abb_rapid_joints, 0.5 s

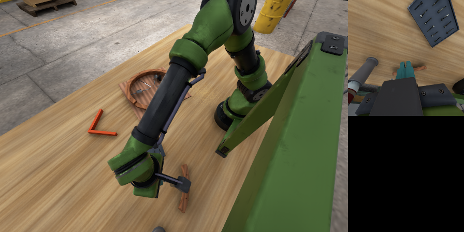R joints -51 37 36 92 -38 73 40, 91 436 97, -10 -5 -99, 51 -86 0, 4. Camera 23 444 534, 34 -44 -83, -79 -61 0
MoveAbsJ [-50.7,36.8,35.6,91.8,-37.9,72.9,39.5], vmax, fine, tool0;
g_MoveTo 4.2;

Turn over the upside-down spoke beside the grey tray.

MoveAbsJ [-50.0,32.7,38.1,93.9,-34.5,77.6,38.0], vmax, fine, tool0;
g_MoveTo 5.9;
